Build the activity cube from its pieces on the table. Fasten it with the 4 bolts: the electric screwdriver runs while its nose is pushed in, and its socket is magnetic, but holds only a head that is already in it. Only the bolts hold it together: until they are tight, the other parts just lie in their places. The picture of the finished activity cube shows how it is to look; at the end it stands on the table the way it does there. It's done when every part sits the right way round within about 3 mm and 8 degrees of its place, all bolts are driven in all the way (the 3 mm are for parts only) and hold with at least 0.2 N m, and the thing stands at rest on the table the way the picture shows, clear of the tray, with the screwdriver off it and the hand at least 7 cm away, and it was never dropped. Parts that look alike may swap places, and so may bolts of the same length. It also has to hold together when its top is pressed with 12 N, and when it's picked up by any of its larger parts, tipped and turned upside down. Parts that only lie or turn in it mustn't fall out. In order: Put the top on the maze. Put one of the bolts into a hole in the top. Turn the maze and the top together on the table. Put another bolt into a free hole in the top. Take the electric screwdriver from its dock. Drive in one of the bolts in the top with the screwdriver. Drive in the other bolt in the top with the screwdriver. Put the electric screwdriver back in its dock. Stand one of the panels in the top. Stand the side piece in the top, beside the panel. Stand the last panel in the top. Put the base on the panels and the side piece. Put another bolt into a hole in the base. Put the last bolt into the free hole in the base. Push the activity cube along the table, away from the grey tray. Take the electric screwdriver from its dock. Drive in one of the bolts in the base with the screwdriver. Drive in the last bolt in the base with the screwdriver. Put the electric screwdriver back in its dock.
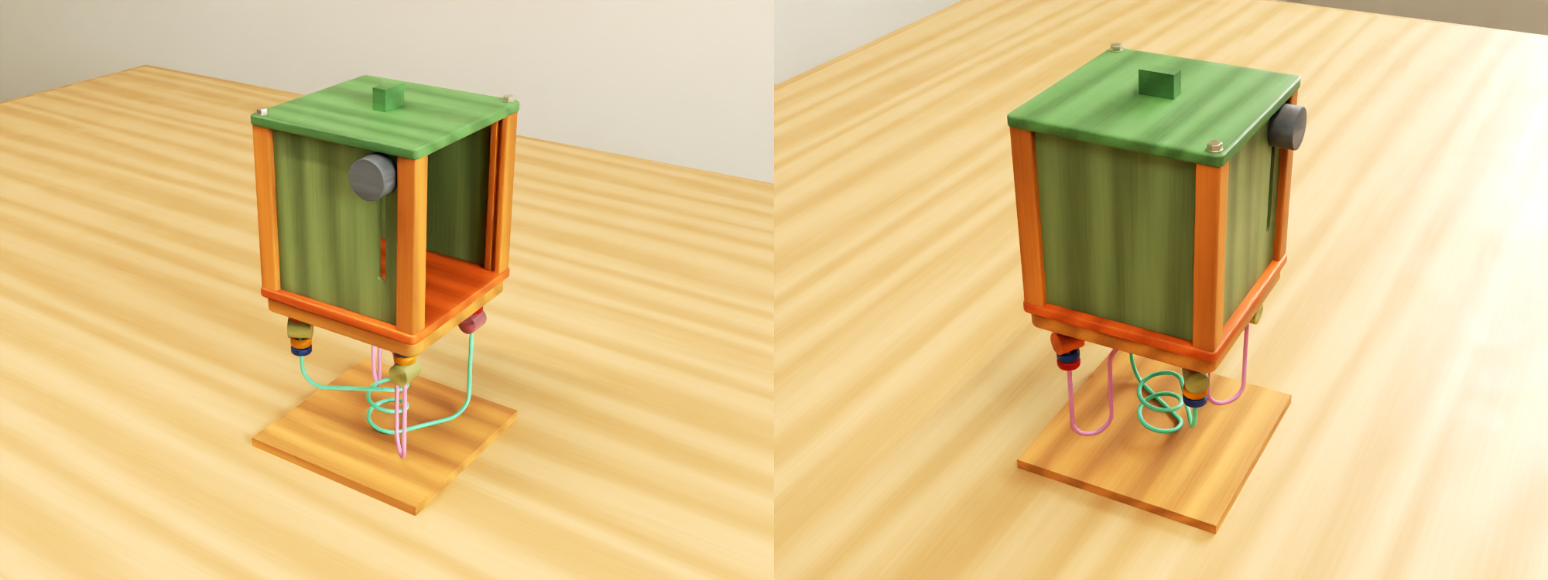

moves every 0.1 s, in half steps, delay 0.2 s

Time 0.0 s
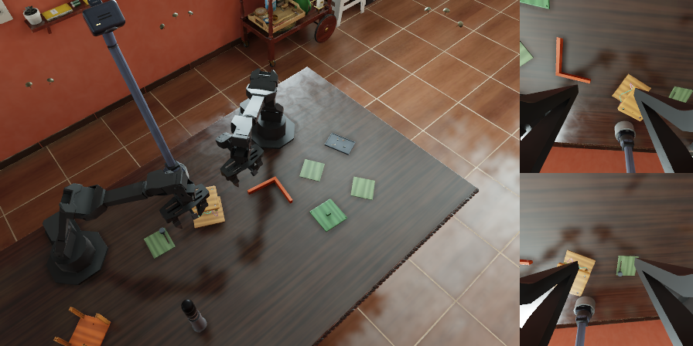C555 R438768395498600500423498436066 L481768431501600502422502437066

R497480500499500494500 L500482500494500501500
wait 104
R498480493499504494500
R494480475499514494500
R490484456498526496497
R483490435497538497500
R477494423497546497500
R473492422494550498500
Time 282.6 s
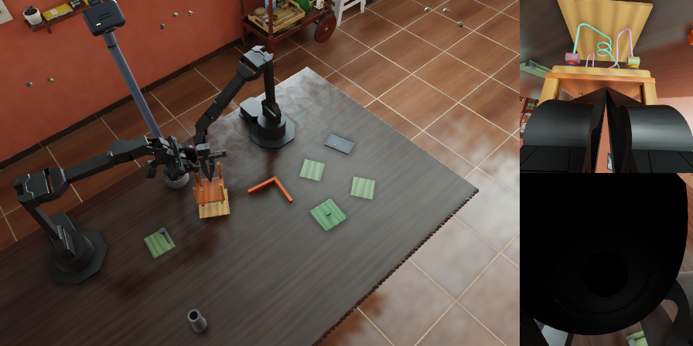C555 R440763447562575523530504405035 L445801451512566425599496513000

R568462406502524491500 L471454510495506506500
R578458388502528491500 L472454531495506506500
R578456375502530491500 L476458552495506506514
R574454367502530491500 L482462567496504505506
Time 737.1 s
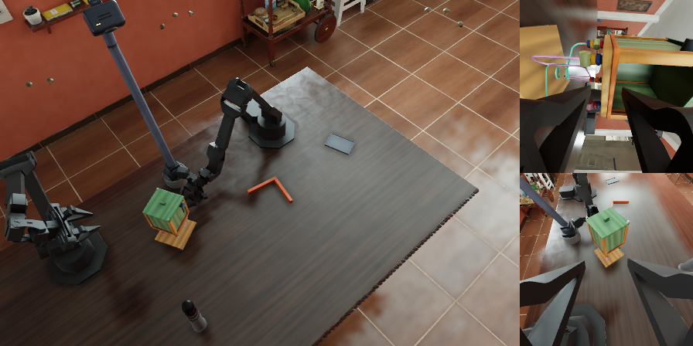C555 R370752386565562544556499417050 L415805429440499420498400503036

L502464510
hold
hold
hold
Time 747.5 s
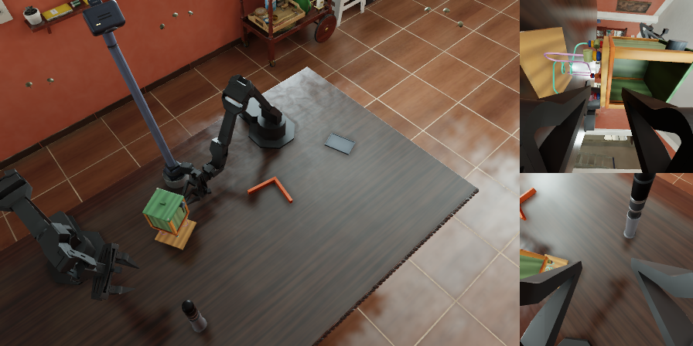C555 R407772345559581502488511401058 L417805432441499420498400503036

R632528447483530486500
R625524457483526483500
R611518461484522482500
R586508467487516482500
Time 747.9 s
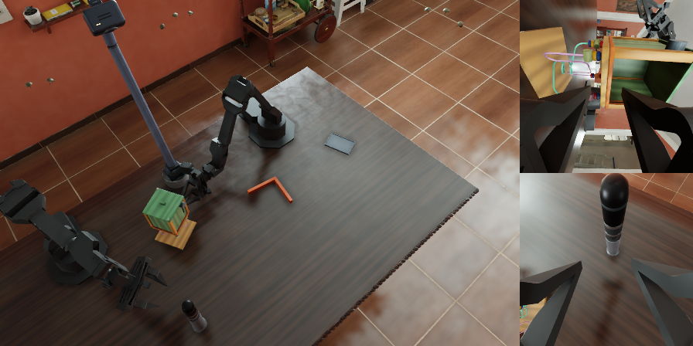C555 R426780336560579485469506405058 L417805432441499420498400503036

R561498472490512484500
R538488479
hold
hold
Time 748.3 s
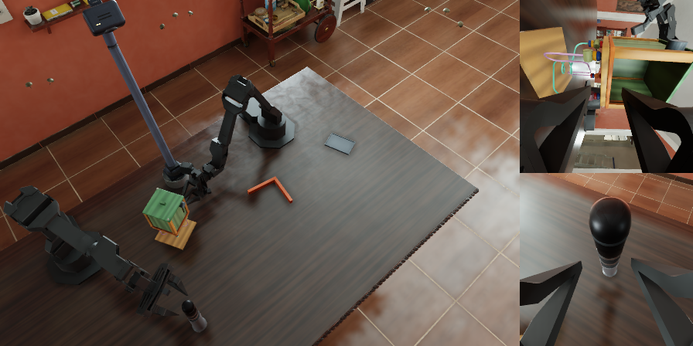C555 R435785332563575477462504408058 L417805432441499420498400503036

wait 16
R510482498497500495500
R509496495497500497500
R513506493
R526508490497500495500
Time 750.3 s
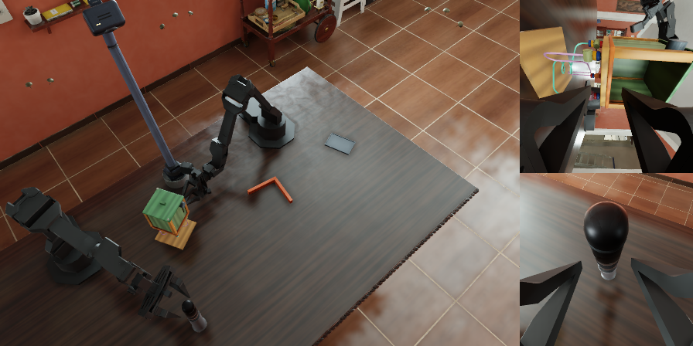C555 R436785331563574477462503408058 L417805432441499420498400503036

R534508489
R541508487496498492500
R543504488
R542502490498498493500
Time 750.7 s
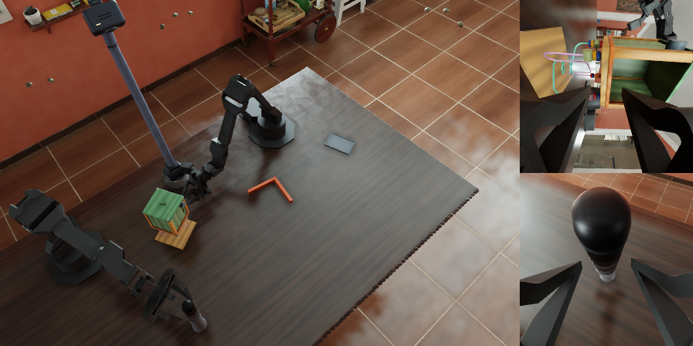C555 R438790329562575476461503408058 L417805432441499420498400503036

R535496492
R525488494
hold
hold
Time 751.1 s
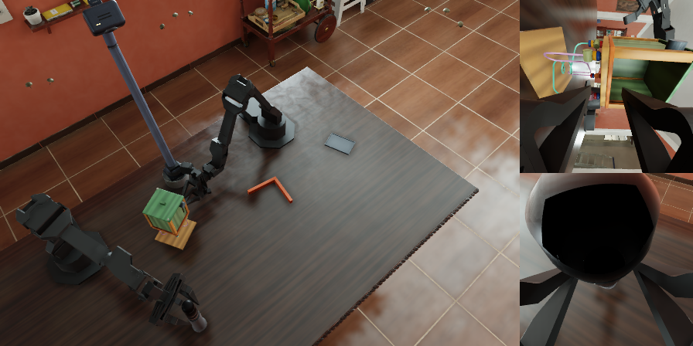C555 R442794328562575477461504408058 L417805432441499420498400503036

hold
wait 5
R511474499496500492460
R511474499496500492460
R511474499496498492460
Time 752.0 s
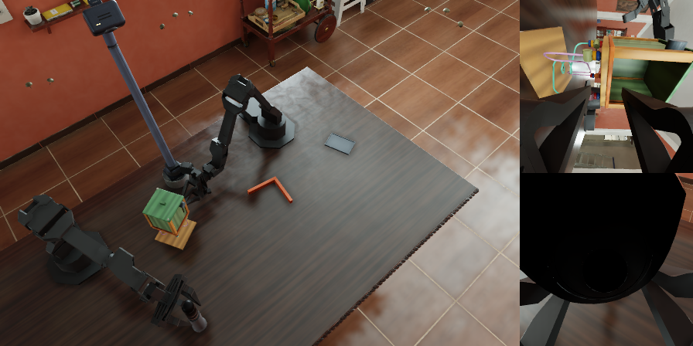C555 R443794328563575477461504408058 L417805432441499420498400503036

R510476500497498495460
R507478501497498495462
hold
hold
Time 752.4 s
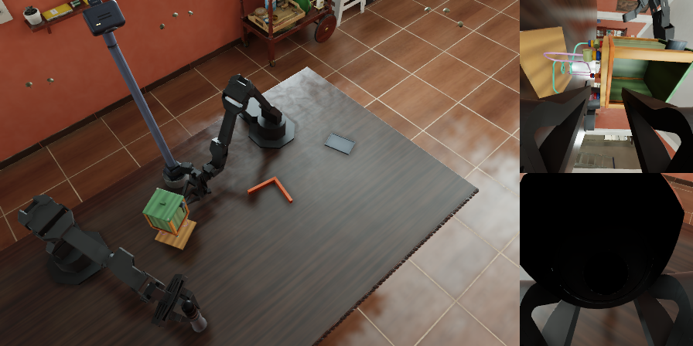C555 R443794328564574477462504408036 L417805432441499420498400503036

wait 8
R508468499
R507442498496500492500
R508416499496500489500
R507390501
R506368502
R506352502
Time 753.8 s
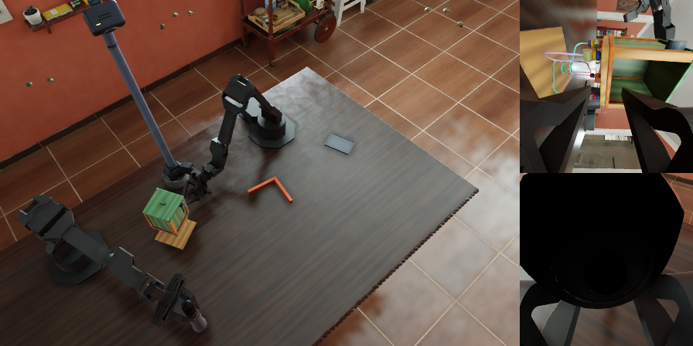C555 R443792328562575478462504408036 L417805432441499420498400503036

R506350502491500485500
R505352504
R505352504491498485500
R502350507
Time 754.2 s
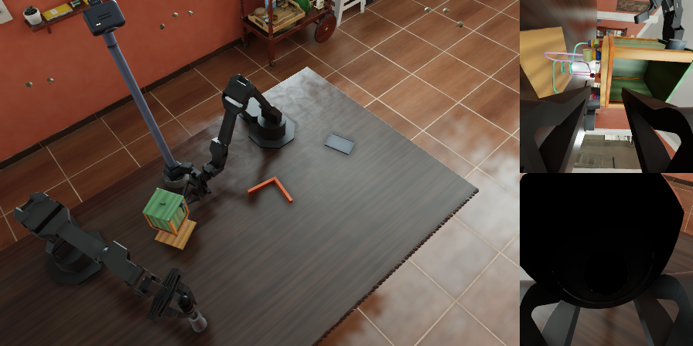C555 R443781328563575478462505408036 L417805432441499420498400503036

R501354508
R499368507
R499386507
R499406507
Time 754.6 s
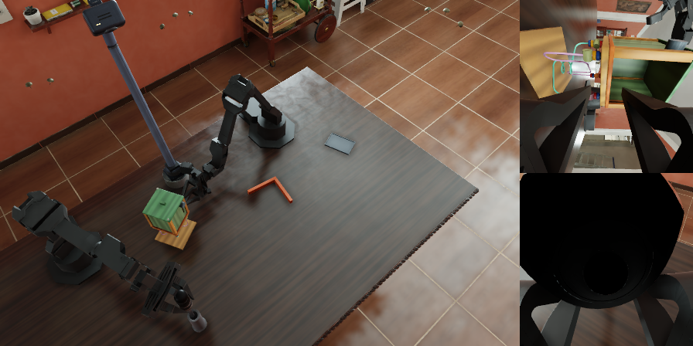C555 R443768328563575478462504408036 L417805432441499420498400503036

hold
hold
hold
hold
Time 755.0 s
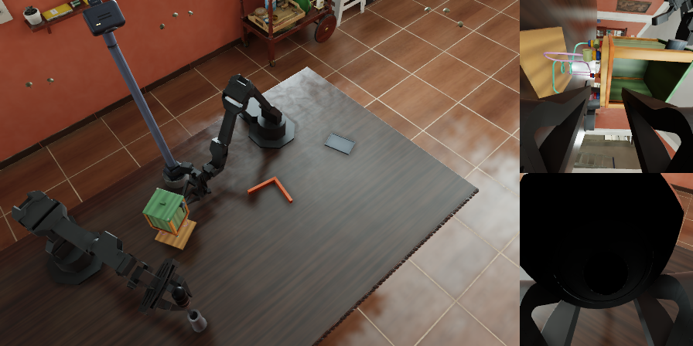C555 R443764328563575478462504407036 L417805433441499420498400503036

hold
hold
hold
hold
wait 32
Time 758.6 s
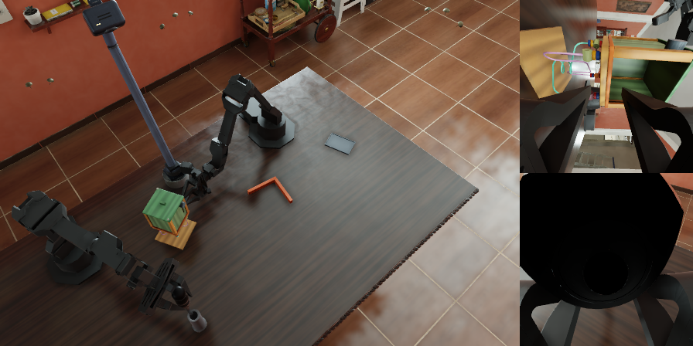C555 R443763328563574478462504407036 L417805433441499420498400503036

hold
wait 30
R502438514494498488500 L498468499498500506495
R504438537496492489500 L507464495503500505500
R507434565496486489500 L518452497512500507489
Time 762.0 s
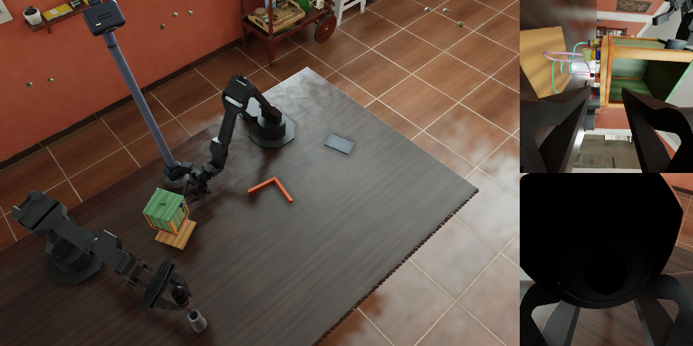C555 R443763328563574478462504407036 L417805433441499420498400503031

R510420593494482488500 L533430501524498512500
R507408616496478486500 L545412508531496515488
R499402635494474488500 L551406513536494516500
R490398643496472489500 L550412512536490516496
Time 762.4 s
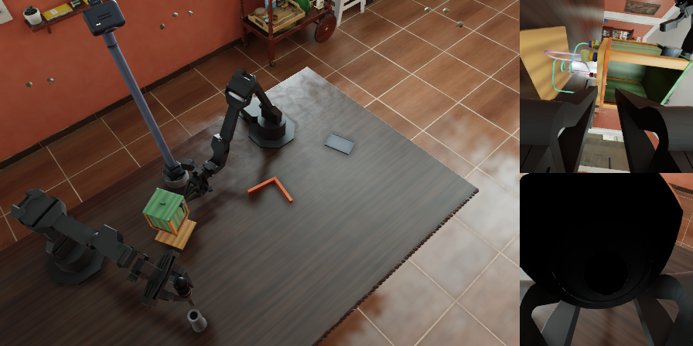C555 R445760339565574483469504405036 L421800433441508420502401489011

R479396647496472489500 L548418500537486517500
R469396647496472489500 L545424485537484517495
R459398644497472487500 L543432473539480519500
R450400639496472489500 L537432460537480517500
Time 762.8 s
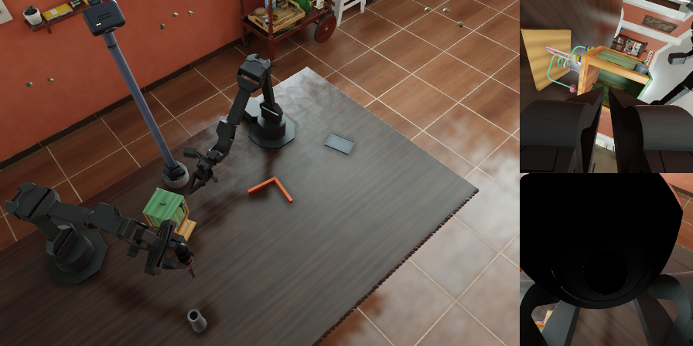C555 R444751360567574492484504401036 L428791435444522420510406467000

R441404634498472490500 L529434457536478519500
R431406630498472490500 L524436455538480520500
R421408627499472489500 L521444455539480521500
R415410619499472489500 L517446457539482521500
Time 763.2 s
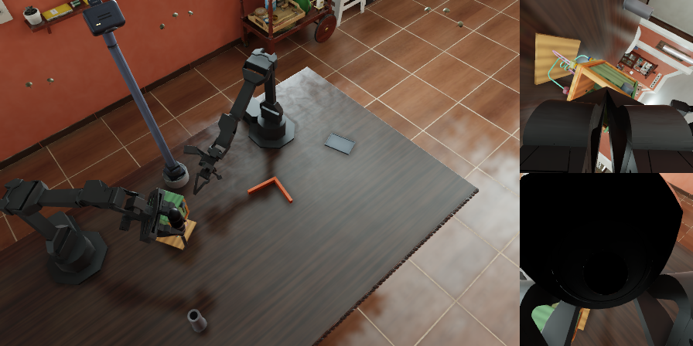C555 R437741382567574502500503400036 L433787429451538421521418447000

R412418603499474489500 L516440464539484521500
R419434578500480490500 L511434470541486523500
R436460548 L506430479540490524500
R456486523 L504430483540492524500
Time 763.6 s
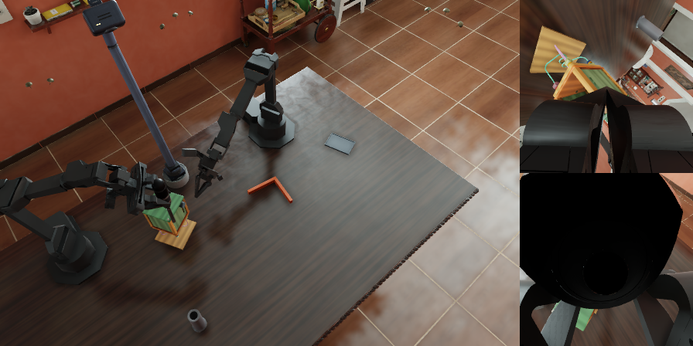C555 R427733397567573511513503401036 L435783425454551427532433433000

R472502509 L498434486541494525500
R485502503 L492442488541498525500
L482450488540502527500
L474456487539506529500
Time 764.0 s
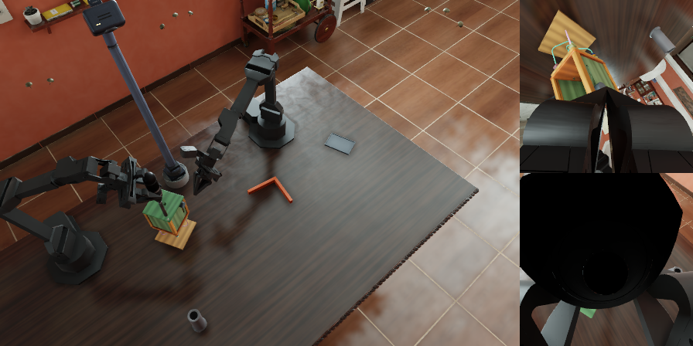C555 R421735401567573513516503401036 L435776423449563441542459419000

R489474504 L467462486537508530500
L463466488533512529500
L464468494527514527500
L467468496519512521500
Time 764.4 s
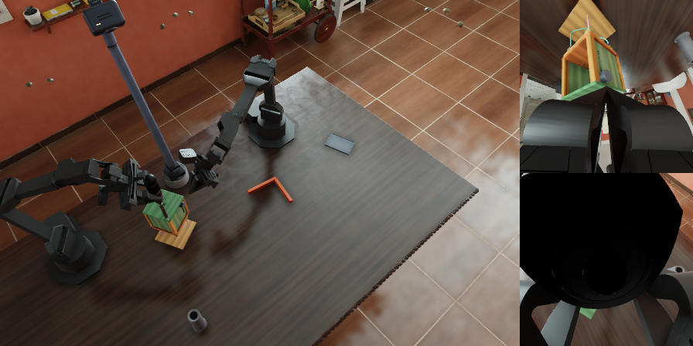C555 R421736401567573513516503401036 L431773422438567459543484411000

L478470498509508515500
hold
L497472495498502506500
hold
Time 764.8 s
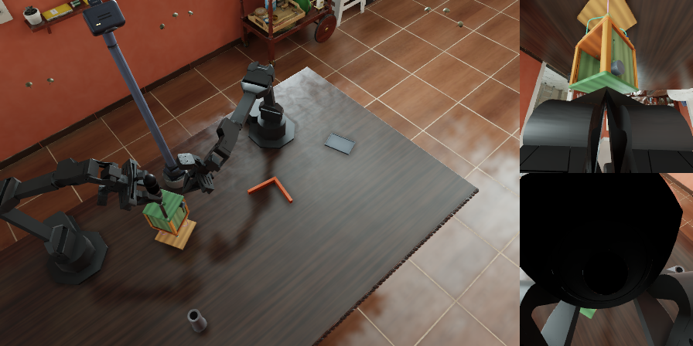C555 R421736401567573513516503401036 L427772422431565469538497408000

hold
hold
hold
hold
hold
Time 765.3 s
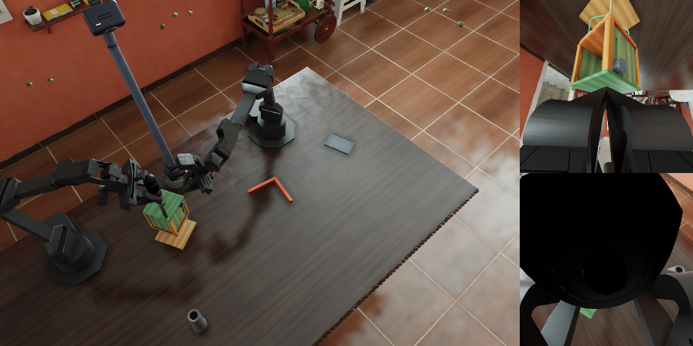C555 R421736401567573513516503401036 L426772422431565470538498407000

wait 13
L492476494
L478474495
L463474491493500505500
L449478490
L444482486
L448484481
L454486478
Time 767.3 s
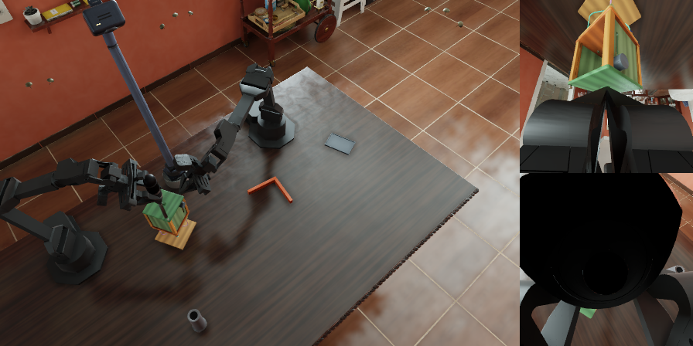C555 R421736401567573513516503401036 L422772421430565470538497407000

L461488479
L471496485
L483506492496500502500
L493512497500500500500
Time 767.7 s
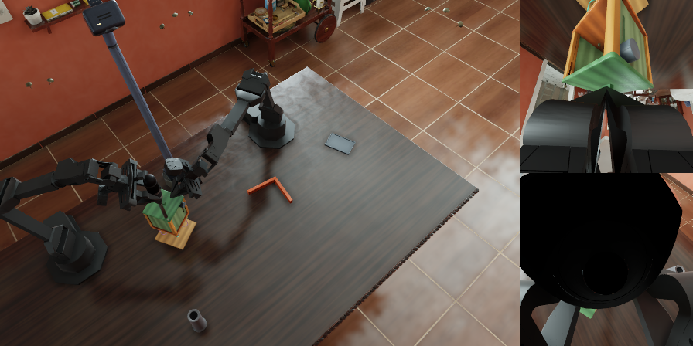C555 R421736401567573513516503401036 L416774418430565470538497407000

L496518502501502498500
L499518504
L499514504501502498500
hold
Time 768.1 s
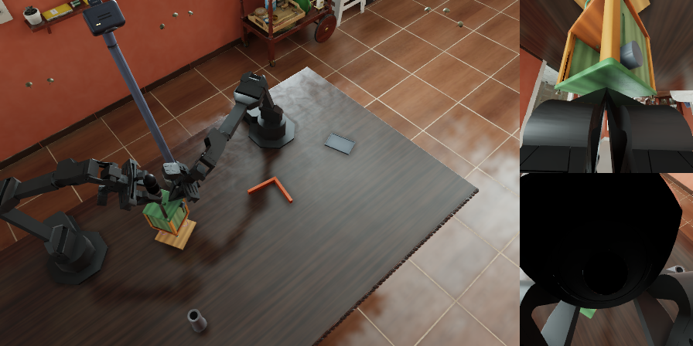C555 R421736401567573513516503401036 L415777417430565470538498407000

hold
hold
hold
hold
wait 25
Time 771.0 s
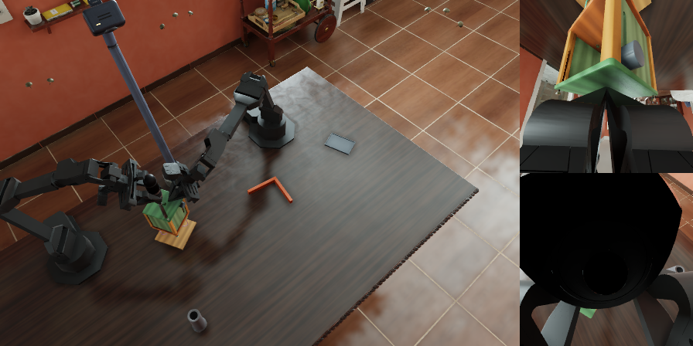C555 R421736401567573513516503401036 L415777417430565470538498407000

hold
hold
hold
hold
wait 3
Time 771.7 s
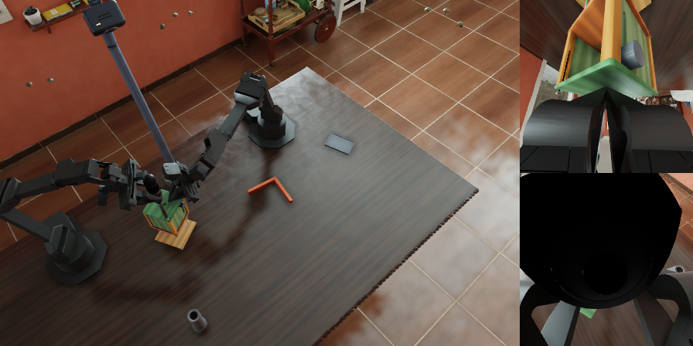C555 R421736401567573513516503401036 L415777417430565470538498407000

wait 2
R492472504
R492476504
R492482504
R492484504
R491486505
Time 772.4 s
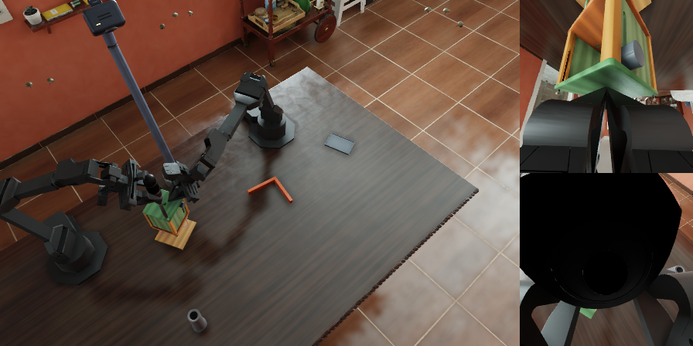C555 R421737401567573513516503401036 L415777417430565470538498407000

R491486505
R489486507
R492486507
R492484507
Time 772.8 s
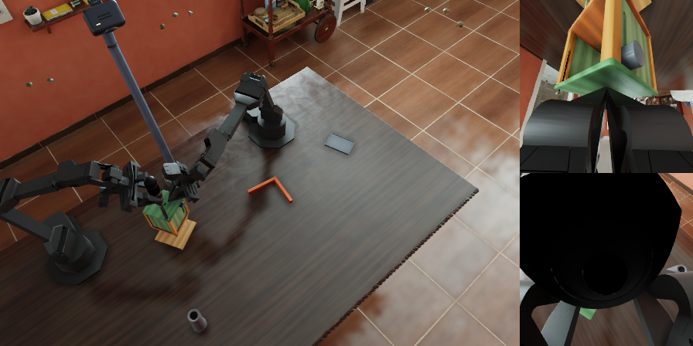C555 R421739401567573513515503401036 L415777417430565470538498407000

hold
hold
hold
hold
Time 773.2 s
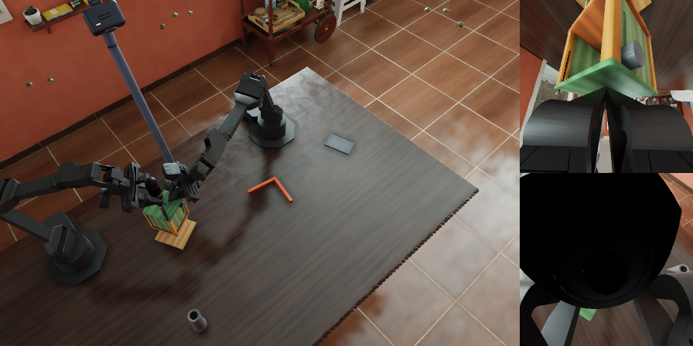C555 R421741402567573513516503401036 L415777417430565470538498407000

hold
hold
hold
hold
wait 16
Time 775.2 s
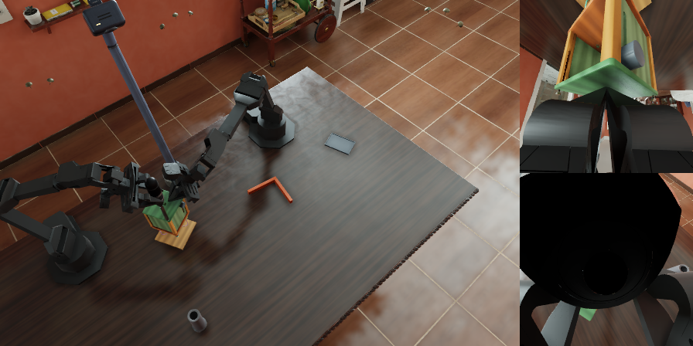C555 R421741402567573513516503401036 L415777417430565470538498407000

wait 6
R491472505
hold
R492474507
R492474507
hold
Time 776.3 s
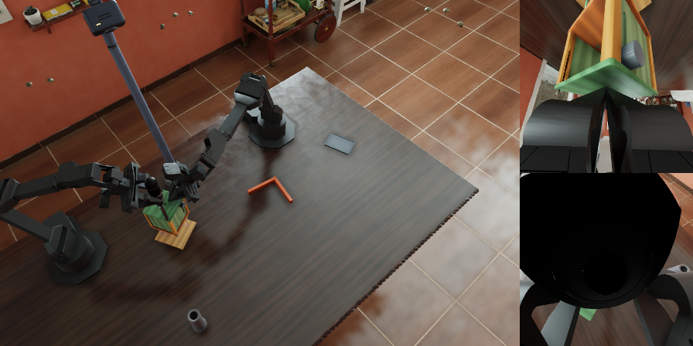C555 R421741402567573513516503401036 L415777417430565470538498407000

R493474505
R492474504
R492476504
R492480504
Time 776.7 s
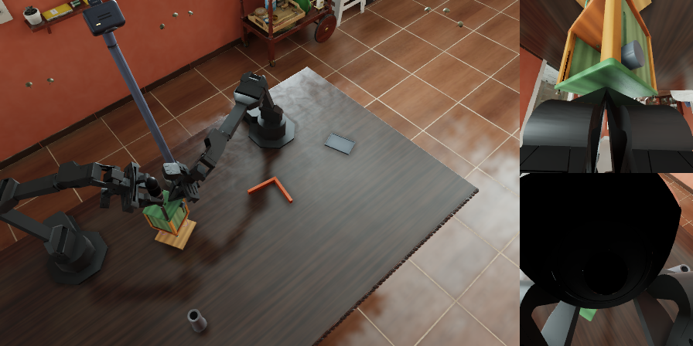C555 R421742402567573513516503401036 L415777417430565470538498407000

R492486504501500493500
R492492504501500496500
R492498504500500497500
R495504503500500500500
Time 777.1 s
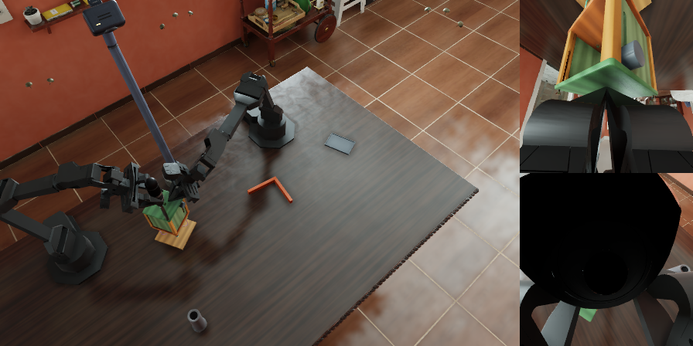C555 R420742402568573513516503401036 L415777417430565470538498407000

R495510503499498502500
R495516503499498504500
R495520503
R494524501498498506500
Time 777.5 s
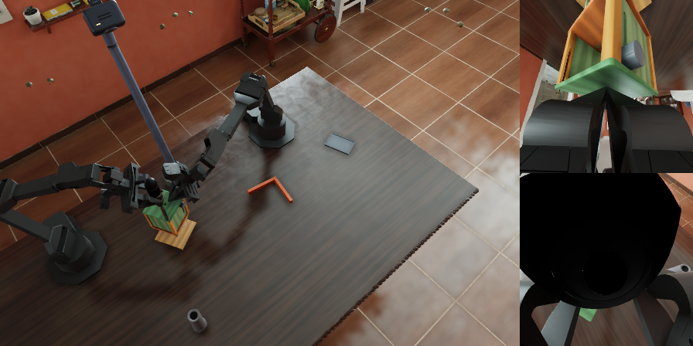C555 R420743402567573513516503401036 L415777417430565470538498407000

R497528497497500507500
R496530492
hold
hold
